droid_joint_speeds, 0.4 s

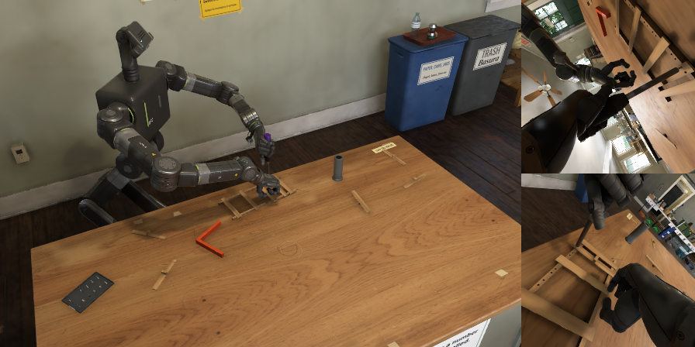R joints 78 30 -93 73 86 -39 -9, 590 -91 800, -1 0 -100, 64 77 -1, 3, tips 17 34 106, 18 61 108, 6 43 74, -10 40 66, -21 39 60. L joints 56 37 -65 99 -137 20 116, 603 38 932, 95 -16 -27, 18 98 5, 0, tips 63 -97 79, 21 -38 85, 5 -30 73, -10 -28 67, -29 -45 75. Torso joints 271. Base. Camera 1023 -1488 2001, -25 76 -59, 96 28 -5

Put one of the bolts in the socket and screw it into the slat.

[0.00, 0.00, 0.00, 0.00, 0.00, 0.00, 0.00, 0.97, 0.000, 0.000, 0.000, 0.000, 0.000, 0.000, 0.000, 0.000, 0.000, 0.000, 0.000, 0.000, 0.000, 0.000, 0.000, 0.00, 0.00, -0.01, -0.02, 0.01, -0.02, -0.01, 1.00, 0.000, 0.000, 0.000, 0.000, 0.000, 0.000, 0.000, 0.000, 0.000, 0.000, 0.000, 0.000, 0.000, 0.000, 0.000, 0.000, 0.000, 0.000, 0.000]
